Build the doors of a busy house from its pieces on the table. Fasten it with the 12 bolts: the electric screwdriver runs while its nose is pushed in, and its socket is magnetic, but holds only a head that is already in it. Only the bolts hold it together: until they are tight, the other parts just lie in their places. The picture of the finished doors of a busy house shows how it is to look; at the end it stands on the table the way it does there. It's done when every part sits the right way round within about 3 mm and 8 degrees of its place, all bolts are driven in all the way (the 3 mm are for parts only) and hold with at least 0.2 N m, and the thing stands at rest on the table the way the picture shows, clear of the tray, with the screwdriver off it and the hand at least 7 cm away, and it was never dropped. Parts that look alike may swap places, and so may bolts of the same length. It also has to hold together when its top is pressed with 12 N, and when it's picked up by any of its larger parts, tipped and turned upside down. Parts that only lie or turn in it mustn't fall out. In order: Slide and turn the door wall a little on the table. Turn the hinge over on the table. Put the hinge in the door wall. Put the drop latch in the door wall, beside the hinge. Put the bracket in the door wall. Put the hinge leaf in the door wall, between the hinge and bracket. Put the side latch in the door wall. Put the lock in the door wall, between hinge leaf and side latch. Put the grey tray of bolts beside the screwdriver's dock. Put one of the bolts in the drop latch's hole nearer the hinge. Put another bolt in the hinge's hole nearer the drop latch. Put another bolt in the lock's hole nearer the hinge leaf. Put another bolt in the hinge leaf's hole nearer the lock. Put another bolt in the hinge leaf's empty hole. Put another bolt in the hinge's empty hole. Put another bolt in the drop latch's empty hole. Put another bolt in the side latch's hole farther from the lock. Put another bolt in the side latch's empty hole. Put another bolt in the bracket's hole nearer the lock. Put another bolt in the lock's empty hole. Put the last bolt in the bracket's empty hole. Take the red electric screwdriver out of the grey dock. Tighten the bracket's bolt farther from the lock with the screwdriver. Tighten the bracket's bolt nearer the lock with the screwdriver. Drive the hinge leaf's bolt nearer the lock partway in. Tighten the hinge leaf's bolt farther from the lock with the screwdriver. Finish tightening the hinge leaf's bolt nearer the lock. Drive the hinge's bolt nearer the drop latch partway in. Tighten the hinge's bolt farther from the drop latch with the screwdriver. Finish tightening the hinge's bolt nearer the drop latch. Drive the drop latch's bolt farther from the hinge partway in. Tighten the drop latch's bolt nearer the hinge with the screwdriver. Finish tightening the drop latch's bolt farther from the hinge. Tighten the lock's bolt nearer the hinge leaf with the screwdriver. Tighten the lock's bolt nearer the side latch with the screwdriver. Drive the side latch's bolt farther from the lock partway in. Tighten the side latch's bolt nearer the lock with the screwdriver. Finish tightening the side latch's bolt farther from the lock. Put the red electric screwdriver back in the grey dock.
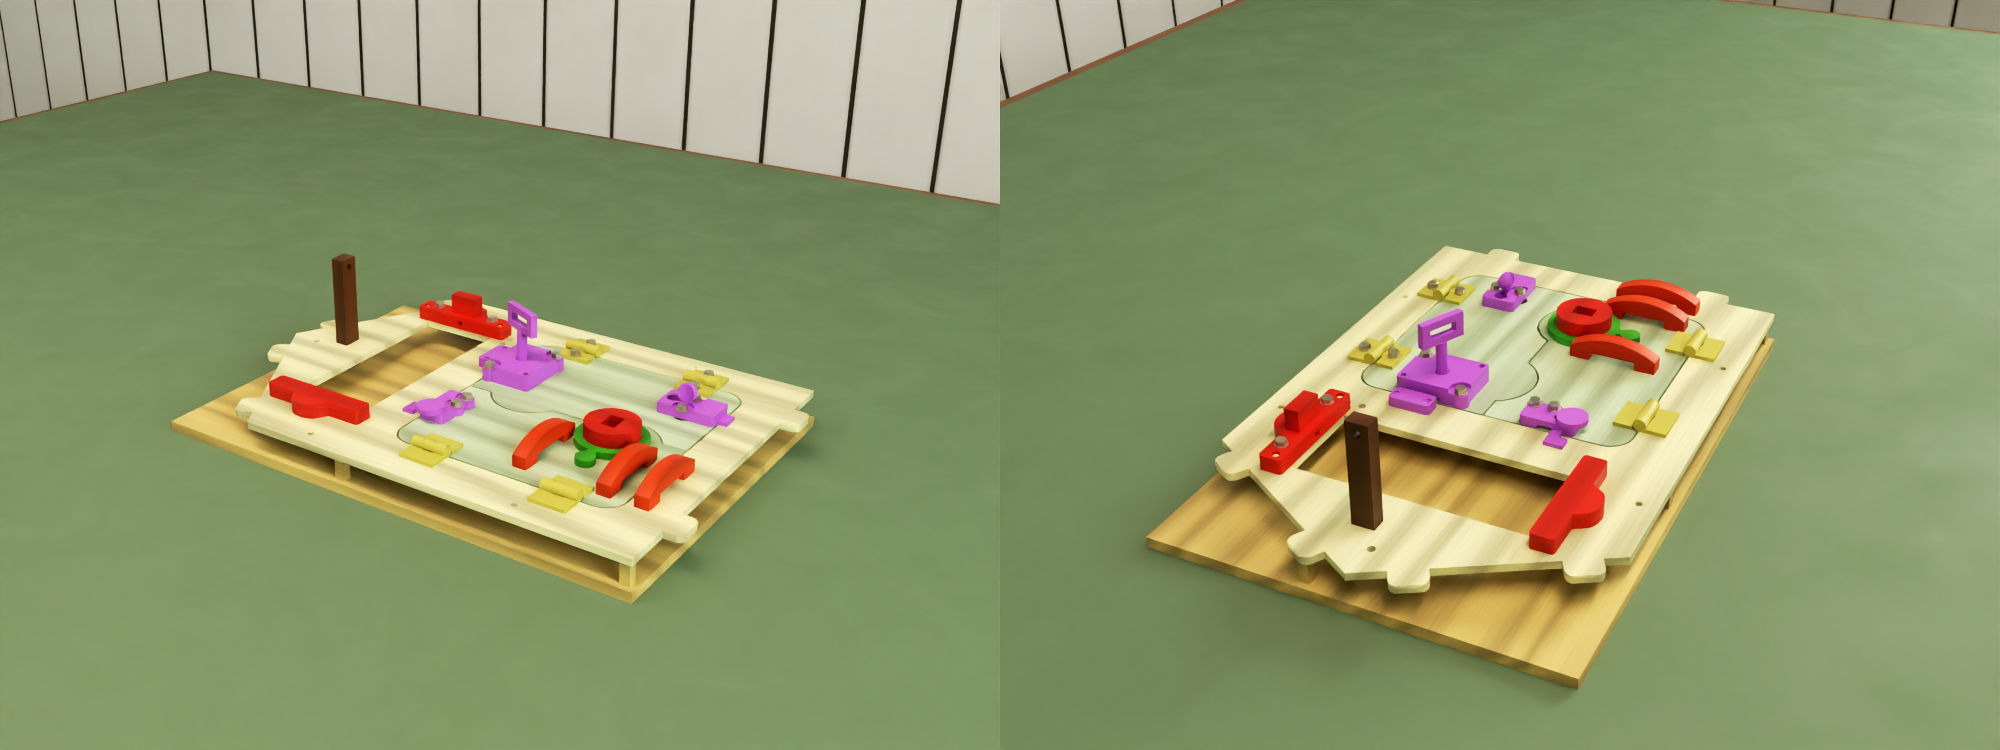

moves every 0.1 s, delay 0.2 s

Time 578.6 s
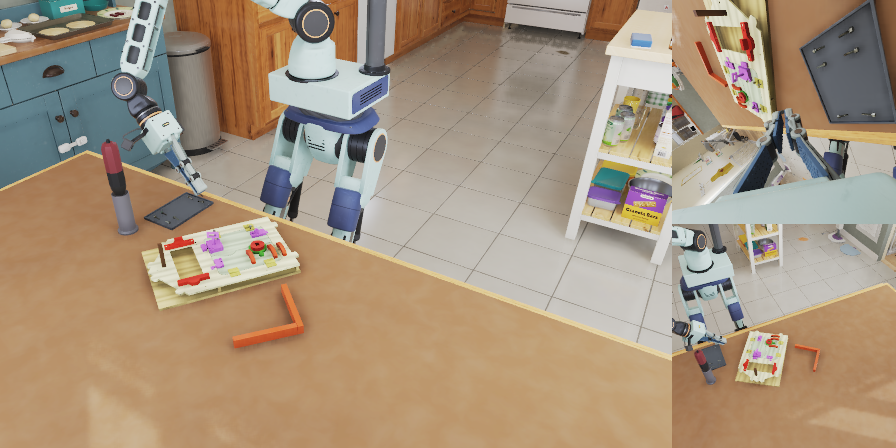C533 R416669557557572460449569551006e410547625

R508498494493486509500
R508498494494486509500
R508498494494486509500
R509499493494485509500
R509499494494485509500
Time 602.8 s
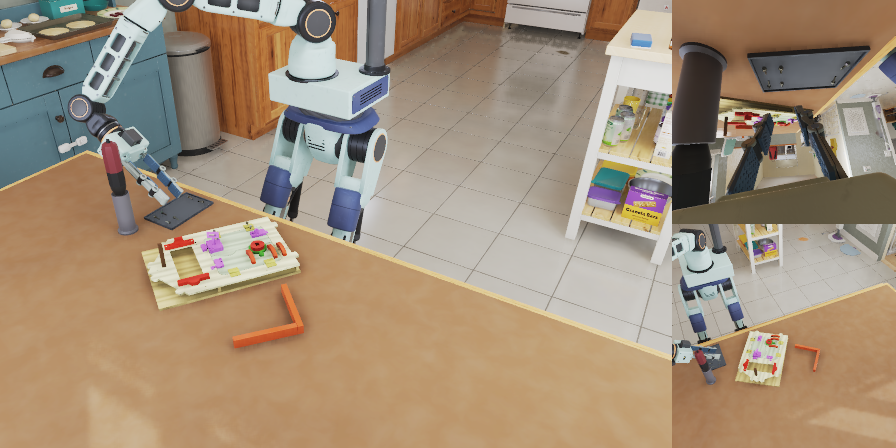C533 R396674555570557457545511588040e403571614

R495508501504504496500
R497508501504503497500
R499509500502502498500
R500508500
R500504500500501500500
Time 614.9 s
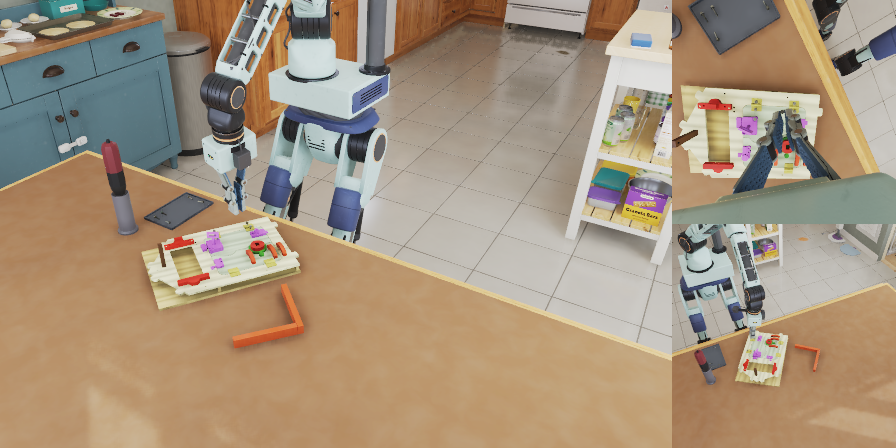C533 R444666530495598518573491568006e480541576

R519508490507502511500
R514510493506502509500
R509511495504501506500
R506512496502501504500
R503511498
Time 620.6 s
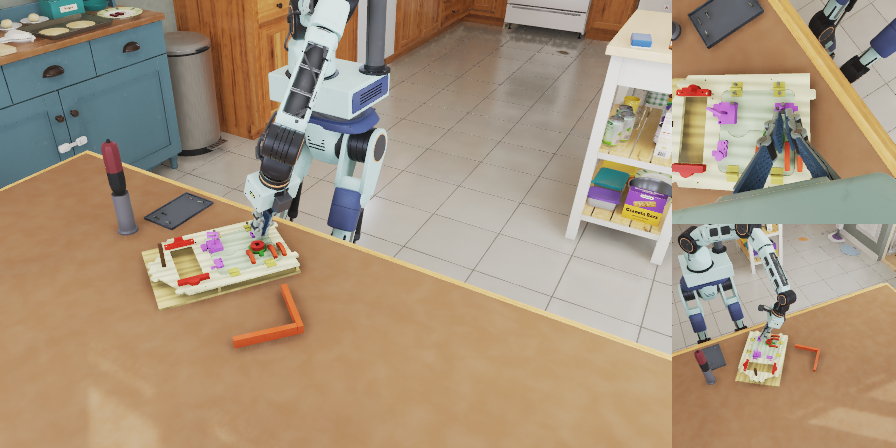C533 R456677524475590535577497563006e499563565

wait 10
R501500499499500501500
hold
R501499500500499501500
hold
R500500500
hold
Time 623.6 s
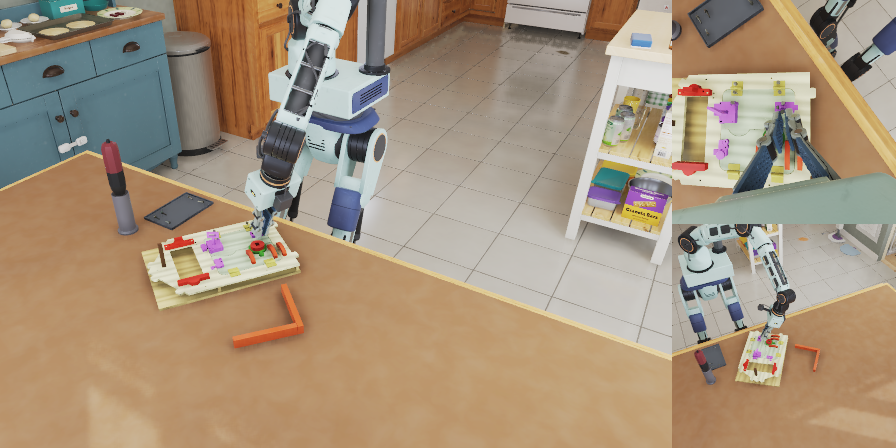C533 R457677523474591532578499563006e500562566

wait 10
R500500501
hold
hold
R500499500
hold
R500500500
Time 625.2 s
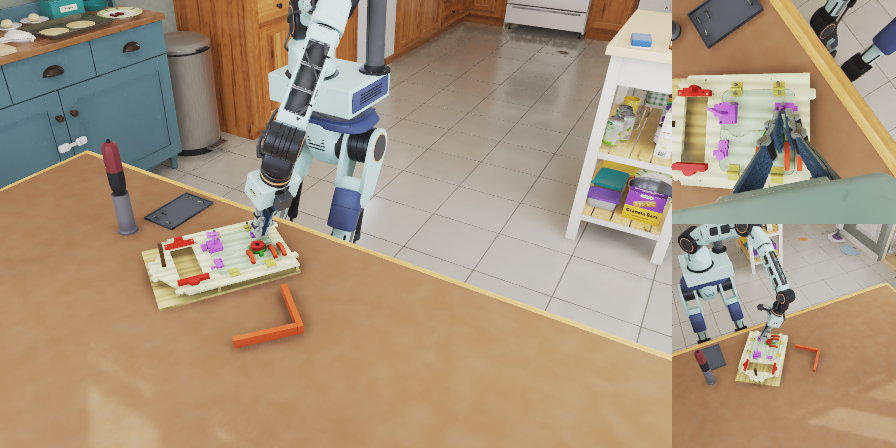C533 R457677524474591532577499563006e500562566

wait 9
R500501500
R500503500
R500503500
hold
hold
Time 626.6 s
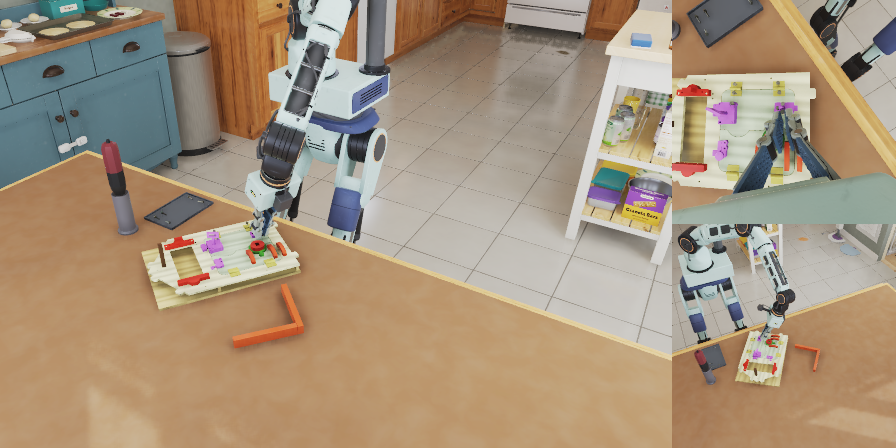C533 R457678524474591533577499563006e500562566

hold
hold
hold
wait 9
R500502500
hold
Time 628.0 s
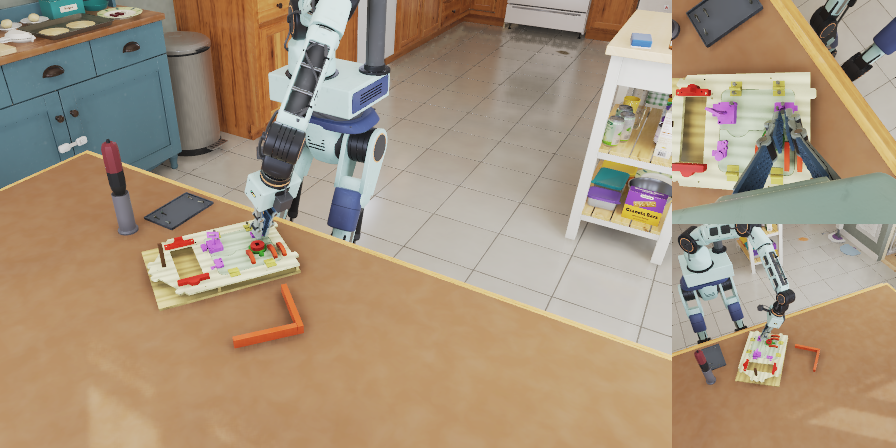C533 R457678524474591532577499563006e500562566

R500502500
hold
R500500500
hold
hold
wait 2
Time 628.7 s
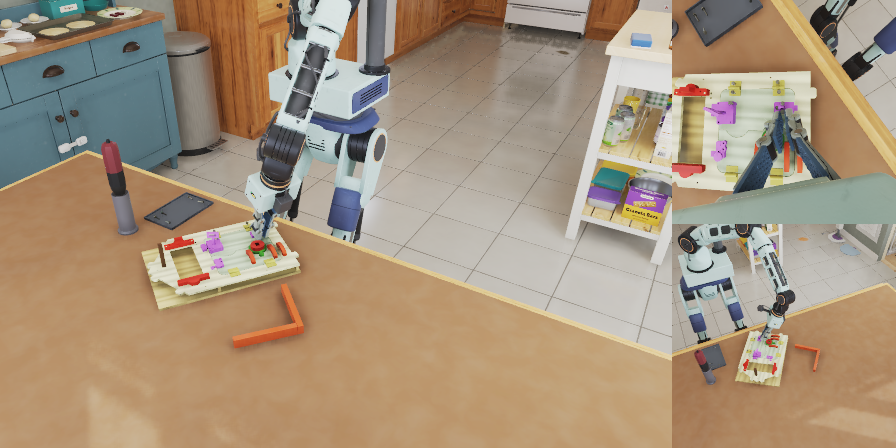C533 R457679524474591532577499563006e500563566

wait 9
R500500500500500500503
hold
R500499500
R500496500
R500492499
R501491499
R501492499500500500515
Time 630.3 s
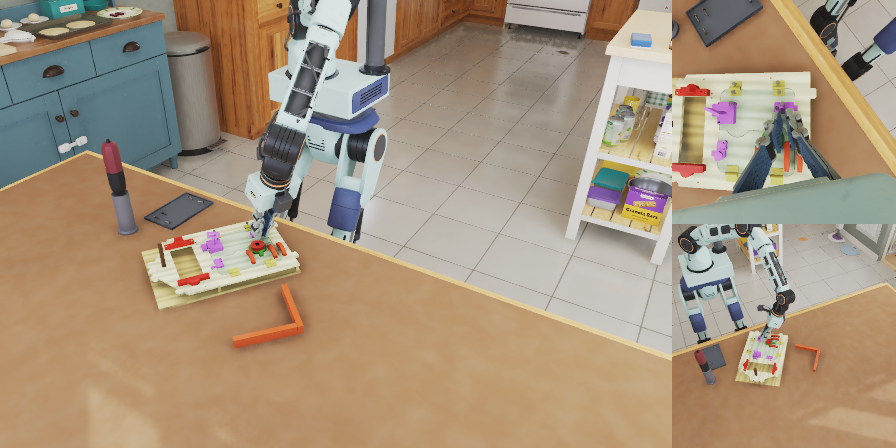C533 R457678524474591532577499563009e500562566

R501494499
R500495499
hold
hold
hold
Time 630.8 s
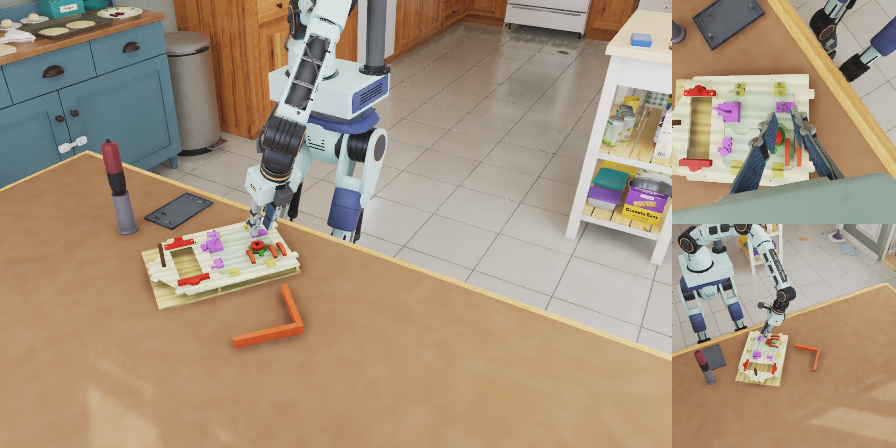C533 R457674523474591532577499563024e500560567

hold
hold
hold
hold
hold
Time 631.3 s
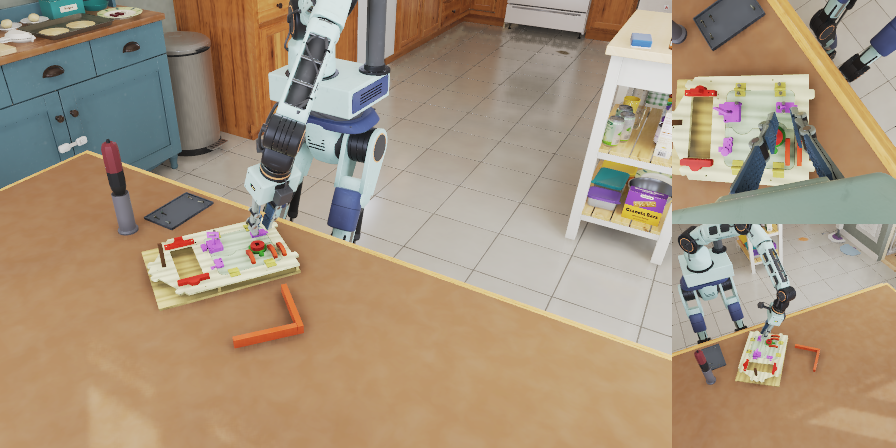C533 R457674523474591532577499563024e500560567

hold
hold
hold
hold
hold
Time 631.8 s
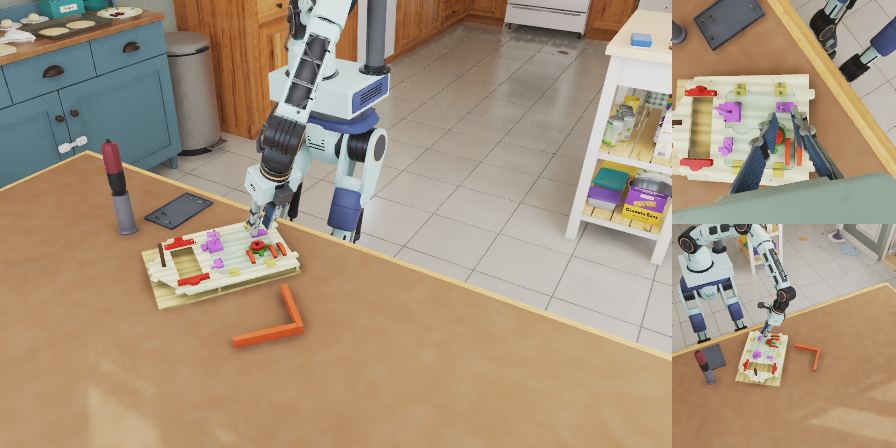C533 R457674523474591532577499563024e500560567

hold
hold
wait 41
R500496500
R499490501500500500516
R494486504498499497500
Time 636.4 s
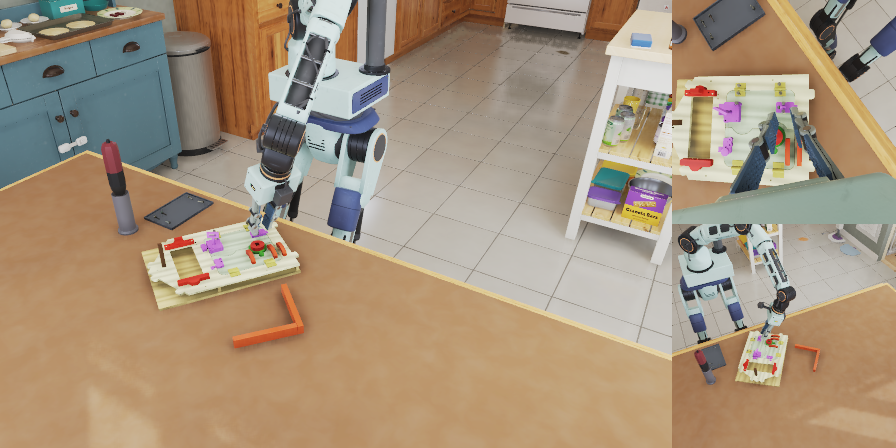C533 R457674523474591532577499563024e500560567

R487484507496499494500
R479485512493499490500
R473487516491498487500
R468490518490497486500
R467494517489497486500
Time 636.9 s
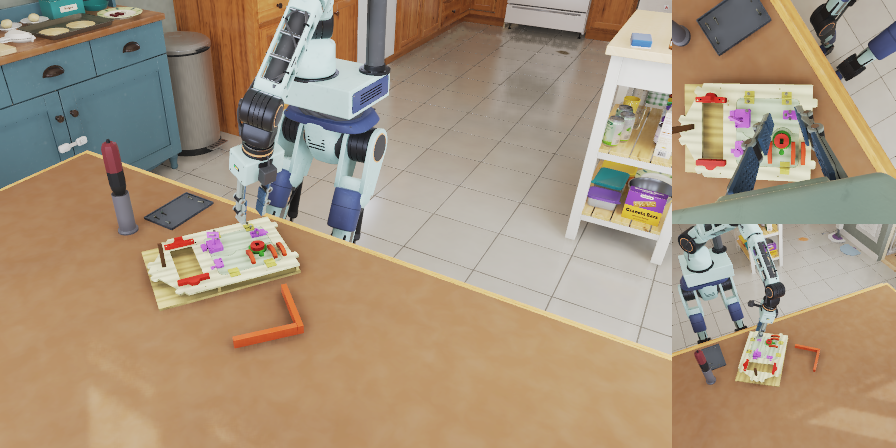C533 R448666528487597522575495565040e489545573

R468496517489497486500
R468497518489497486500
R468498519489497486500
R468500519488497486500
R468501518488497486500
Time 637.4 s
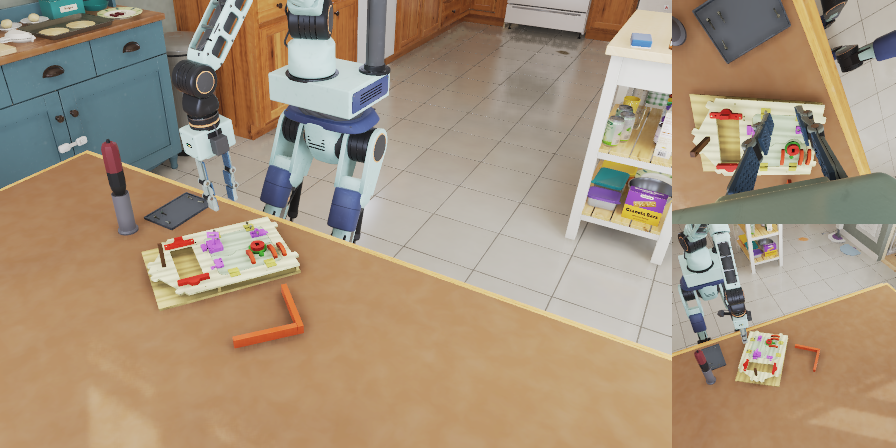C533 R430664538513599502569490571040e462534585

R468502518488497486500
R469503517488497487500
R469504517488497487500
R469506518487497487500
R469507518487498487500
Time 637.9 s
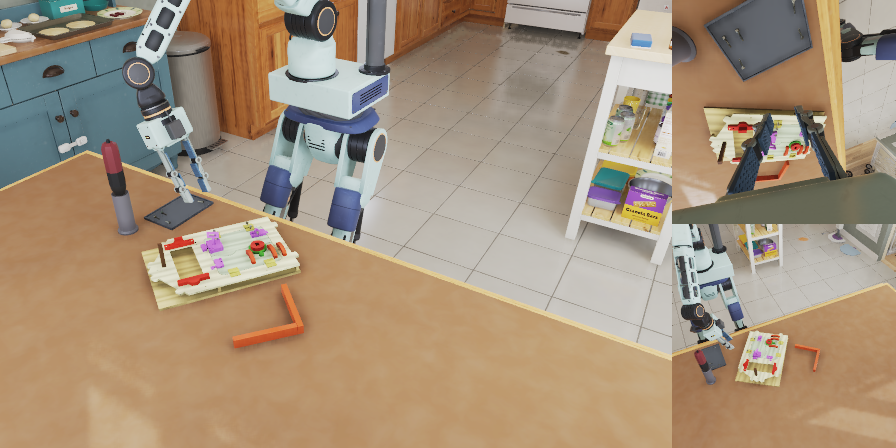C533 R413665547538591481562490578040e435538597

R469507517487498487500
R467508516487498487500
R469511516487498488500
R471513516487498489500
R476513514489499490500
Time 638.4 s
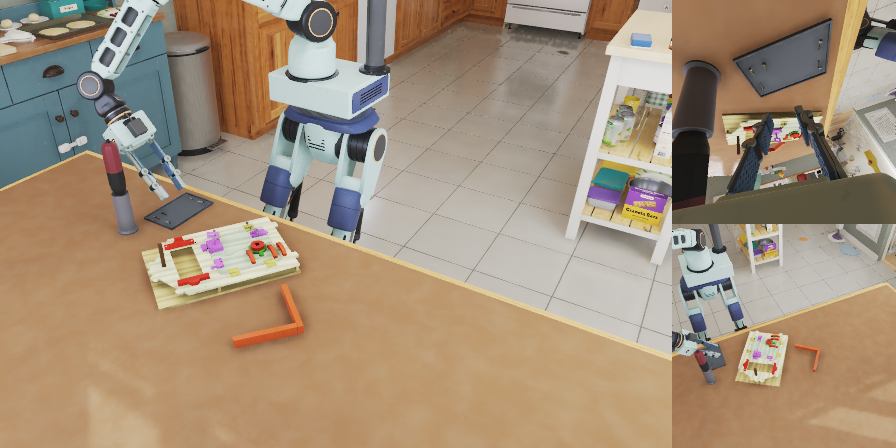C533 R397669556558574465557494582040e414553608

R481513512491500492500
R487513508493500495500
R491512505495500496500
R495511502
R498510501
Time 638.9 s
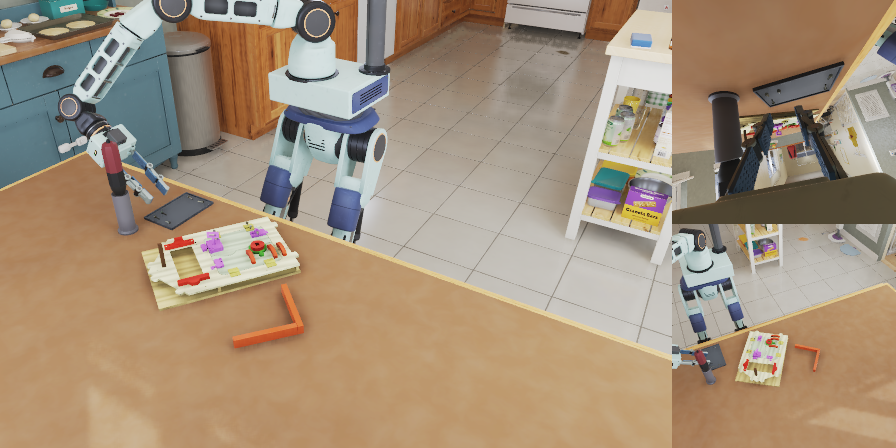C533 R386676562569557455555500583040e400576618

R500506500
R500502500500500500500
R500500500
hold
hold
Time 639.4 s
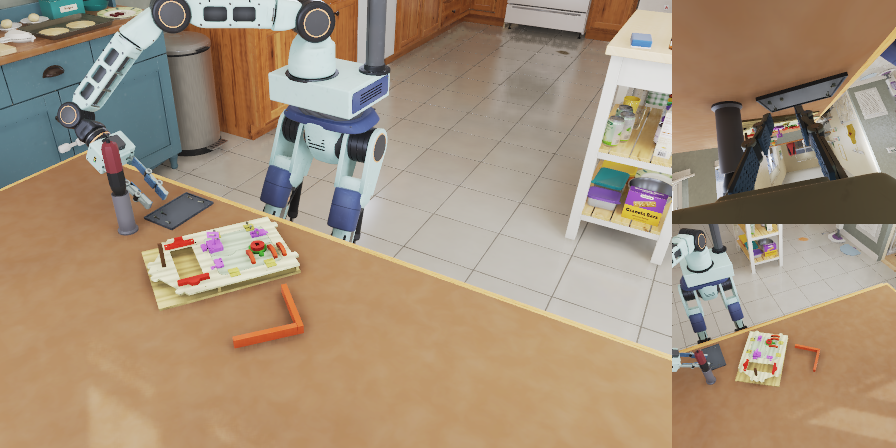C533 R385679562570555454555500583040e399583619

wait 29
R500500500500500500470
R500501500
R501503499
R502505499
R502505499
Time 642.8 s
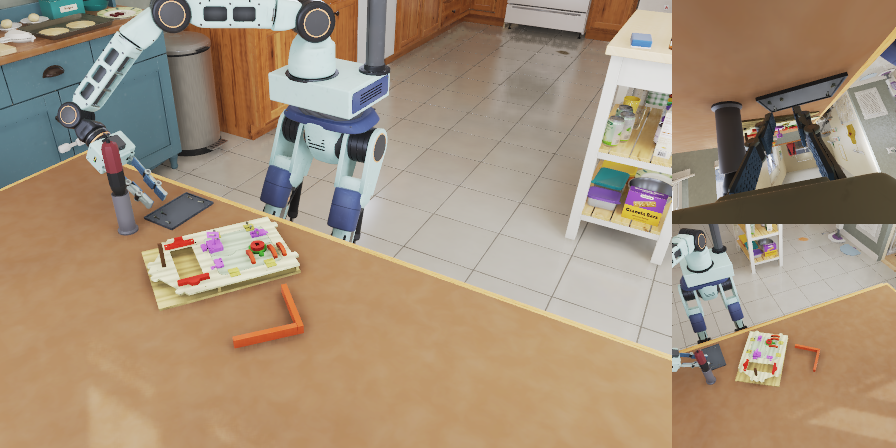C533 R385679562570555454555500583026e399583619

R502505499
R502505499
R502505499
R502505499
R502505499
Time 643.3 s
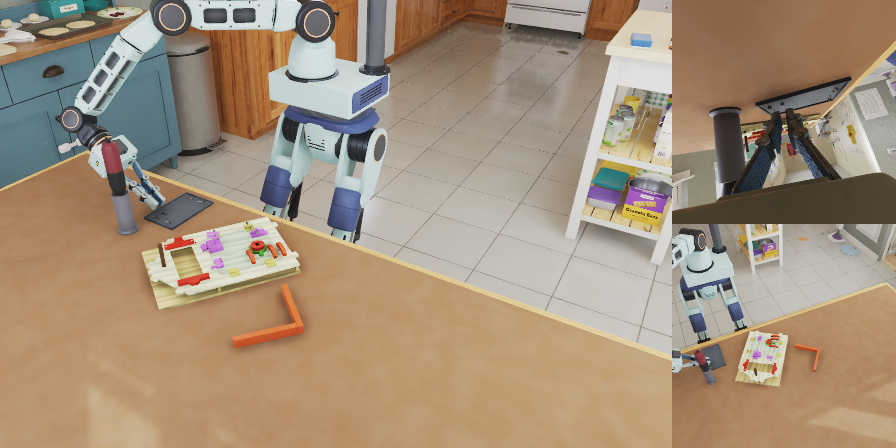C533 R386682562570555454555500583010e399585618

R503504499
R503504499
R502505499
R502504499
hold
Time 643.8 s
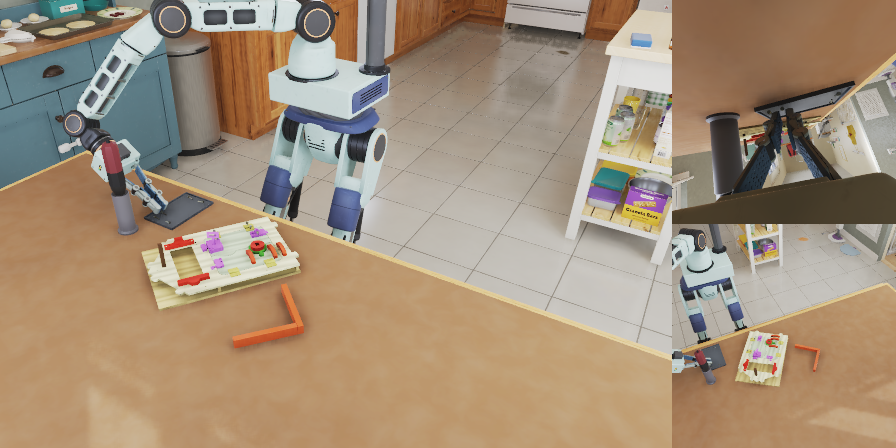C533 R387684561570555454555500583010e399586618

hold
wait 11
R500501500
R501502500
hold
R501502499
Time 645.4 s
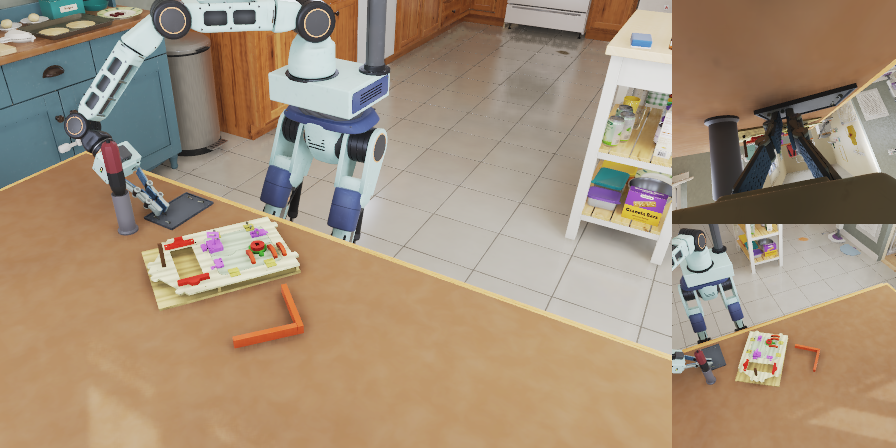C533 R388686561569555454555500583010e399586618

hold
hold
R501501500
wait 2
R500501500500500500497
hold
R501502500
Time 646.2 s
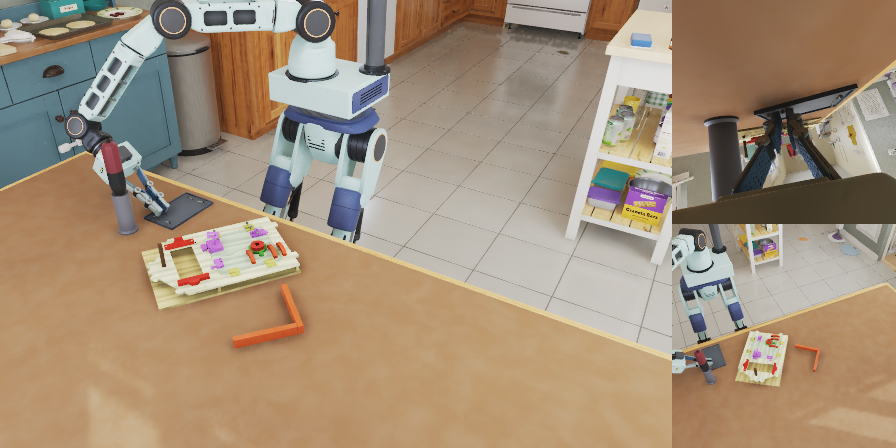C533 R388686561569555454555500583009e399586618

hold
R500501500
hold
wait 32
R500497500
R500491500
